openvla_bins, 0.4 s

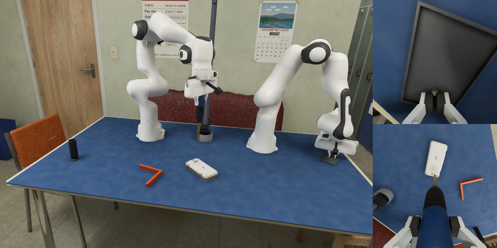R 66 -105 1152, -2 93 36, -64 26 -72, 37. L 842 183 1423, -2 93 36, -88 -19 44, 5. Camera 681, 2 -93 -36

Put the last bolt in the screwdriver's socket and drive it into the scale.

128 128 128 128 128 128 86 128 127 128 128 128 128 6
